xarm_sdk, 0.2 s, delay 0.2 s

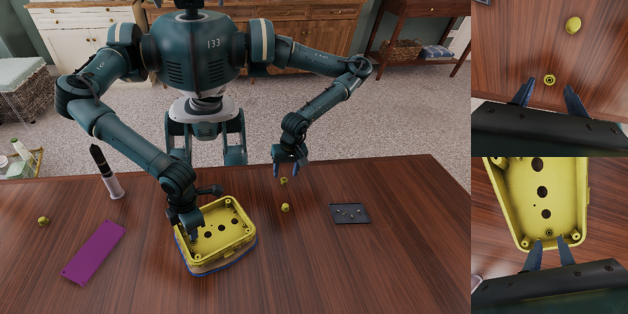R 528 -30 855, 0 0 -100, 87 49 0, 30. L 304 287 814, 0 0 -100, 0 -100 0, 58. Base. Camera 897 65 1462, -73 6 -68, 8 100 0
right.set_servo_cartesian([527.8, -29.6, 854.8, -180.0, -0.2, 119.1])
right.set_gripper_position(228)
left.set_servo_cartesian([304.3, 286.6, 814.3, -179.8, -0.1, -0.2])
left.set_gripper_position(445)
base.move(0.0, 0.0, 0.0)

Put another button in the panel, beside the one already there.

left.set_servo_cartesian([304.4, 286.7, 801.5, -179.8, -0.1, -3.4])
left.set_gripper_position(306)
